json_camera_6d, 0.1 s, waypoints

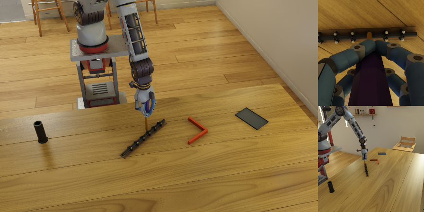R -61 26 1474, 4 75 66, 64 -53 56, 0, tips 21 -1 143, 18 9 146, -18 5 143, -18 -6 145. Base. Camera 1125, 1 -76 -64
{"arm": {"position": [-0.061, 0.026, 1.474], "rotation": [-0.770, -0.402, 0.494, 0.637, -0.528, 0.562], "gripper": 0.000, "thumb": [0.021, -0.001, 0.143], "index": [0.018, 0.009, 0.146], "middle": [-0.018, 0.005, 0.143], "ring": [-0.018, -0.006, 0.145]}, "base": [0.000, 0.000, 0.000]}

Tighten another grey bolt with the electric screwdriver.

{"arm": {"position": [-0.061, 0.027, 1.474], "rotation": [-0.771, -0.401, 0.495, 0.636, -0.525, 0.565], "gripper": 0.000, "thumb": [0.018, 0.018, 0.131], "index": [0.019, -0.028, 0.121], "middle": [-0.017, -0.023, 0.125], "ring": [-0.018, 0.028, 0.121]}, "base": [0.000, 0.000, 0.000]}
